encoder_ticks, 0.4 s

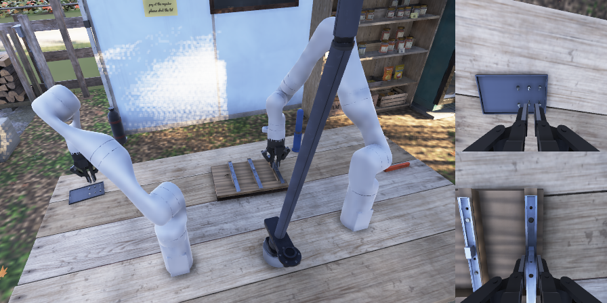R joints 15 34 -17 115 18 34 -49, 409 -152 828, 0 -2 -100, -8 -100 2, 15. L joints -46 57 -27 64 25 69 9, 546 665 836, -8 -2 -100, 17 -99 1, 9. Camera -545 268 1596, 81 -17 -56, -24 -97 -5
2223,2432,1857,3354,2252,2439,1491,15,1528,2696,1743,2779,2335,2835,2152,9

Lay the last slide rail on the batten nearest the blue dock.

2223,2432,1856,3353,2252,2439,1491,0,1534,2726,1760,2786,2341,2793,2134,10
